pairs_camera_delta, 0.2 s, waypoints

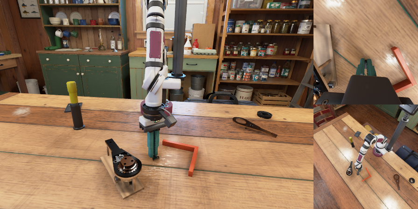R -13 162 594, -2 93 37, 85 -18 49, 6. Camera 395, 1 -93 -38

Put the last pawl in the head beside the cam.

position x=+0 y=-19 z=-9 rotation rx=+0.1 ry=+0.0 rz=+0.0 grip=-1
